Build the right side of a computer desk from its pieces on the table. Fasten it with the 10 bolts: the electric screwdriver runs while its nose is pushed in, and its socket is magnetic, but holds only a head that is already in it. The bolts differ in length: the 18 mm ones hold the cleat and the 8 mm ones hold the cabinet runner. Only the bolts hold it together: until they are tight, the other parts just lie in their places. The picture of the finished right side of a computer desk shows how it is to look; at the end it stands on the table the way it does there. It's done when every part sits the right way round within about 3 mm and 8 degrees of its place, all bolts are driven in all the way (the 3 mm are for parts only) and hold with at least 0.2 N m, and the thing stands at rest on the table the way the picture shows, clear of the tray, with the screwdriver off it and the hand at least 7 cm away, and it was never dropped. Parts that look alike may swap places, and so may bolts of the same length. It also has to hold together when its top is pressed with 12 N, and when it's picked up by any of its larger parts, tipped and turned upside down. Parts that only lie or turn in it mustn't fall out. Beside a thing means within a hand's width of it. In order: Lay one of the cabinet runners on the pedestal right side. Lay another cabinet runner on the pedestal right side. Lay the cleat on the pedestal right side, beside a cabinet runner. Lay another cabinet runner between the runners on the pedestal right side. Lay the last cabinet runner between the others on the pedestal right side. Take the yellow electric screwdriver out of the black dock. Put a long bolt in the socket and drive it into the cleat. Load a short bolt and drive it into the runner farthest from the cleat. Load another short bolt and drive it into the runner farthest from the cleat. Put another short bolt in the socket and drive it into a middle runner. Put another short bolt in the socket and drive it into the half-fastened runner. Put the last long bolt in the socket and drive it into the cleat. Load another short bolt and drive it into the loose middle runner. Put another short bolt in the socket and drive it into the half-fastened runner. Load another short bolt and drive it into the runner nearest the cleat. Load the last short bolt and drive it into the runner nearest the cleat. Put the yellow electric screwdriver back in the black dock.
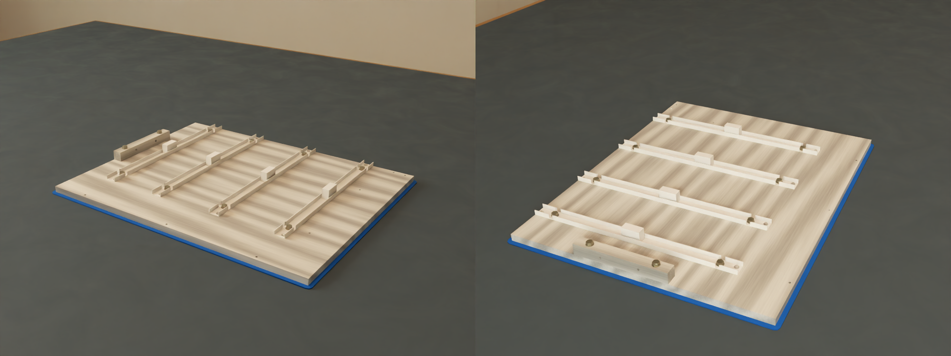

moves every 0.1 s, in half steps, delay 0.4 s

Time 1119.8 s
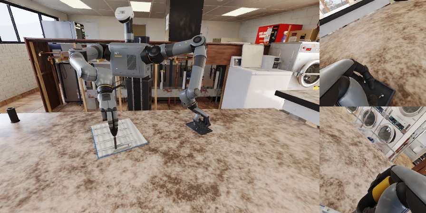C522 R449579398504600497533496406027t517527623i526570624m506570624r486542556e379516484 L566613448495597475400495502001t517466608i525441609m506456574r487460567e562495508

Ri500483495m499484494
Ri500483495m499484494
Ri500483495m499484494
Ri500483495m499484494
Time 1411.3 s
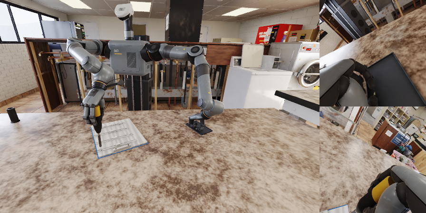C522 R432575398501600495471496404027t517527623i526571625m506570624r486542556e378502484 L559617453499600502564502423004t517468608i525439609m506456575r487460566e556510491

Ri500482495m499483493
Rt505533487i500482495m499483493 L500498500
Ri500482495m499483493
Ri500482495m499483493 L500500500
Ri500482495m499484494 L499500502
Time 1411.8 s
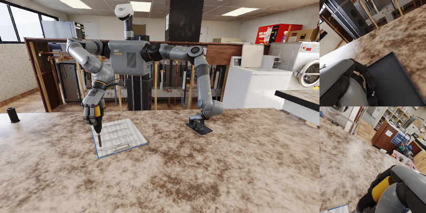C522 R432575398501600495471496404027t517527623i526571625m506570624r486542556e378502484 L559618452499600502564502423004t517468607i525439609m506456575r487460566e556510490

Ri500482495m499484494
Ri500482495m499484493
Ri500482495m499484493
Ri500482495m499484493
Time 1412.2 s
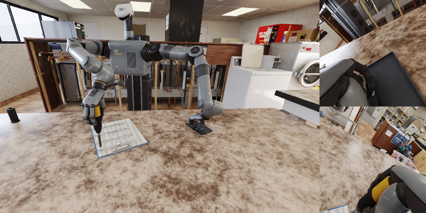C522 R432575398501600495471496404027t517527623i526571625m506570624r486542556e378502484 L559618452499600502564503423004t517468608i525439609m506456575r487460566e556510490

Ri500482495m499484494
Ri500482495m499484494
Ri500482495m499484494
Rt504533487i500482495m499484494
Ri500482495m499484494
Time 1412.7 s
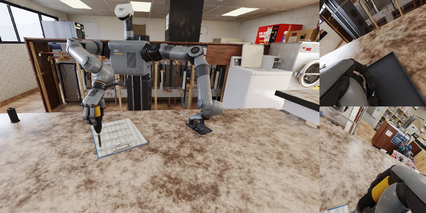C522 R432575398501600495471496404027t517527623i526571625m506570624r486542556e378502484 L559618452499600502564503423004t517468608i525439609m506456575r487460566e556510491

Ri500482495m499484494
Ri500482495m499484494
Ri500482495m499484493
Ri500482495m499484493
Ri500482495m499484494
Ri500482495m499484494
Ri500482495m499484494 Lt499500500
Ri500482495m499484494
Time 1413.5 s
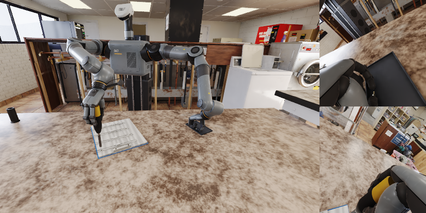C522 R432575398501600495471496404027t517527623i526571625m506570624r486542556e378502484 L559618452499600502564503423004t517468608i525439609m506456575r487460566e556510491

Ri500482495m499484494
Ri500482495m499484494
Ri500482495m499484493 Lt501500500
Ri500482495m499484493
Ri500482495m499484493
Ri500482495m499484494
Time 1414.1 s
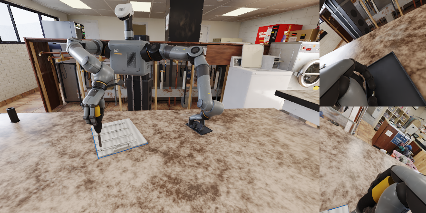C522 R432575398501600495471496404027t517527623i526571625m506570624r486542556e378502484 L559618452499600502564503423004t517468608i525439609m506456575r487460566e556510491

Ri500482495m499484494
Ri500482495m499484494
Ri500482495m499484494
Ri500482495m499484494
Ri500482495m499484493
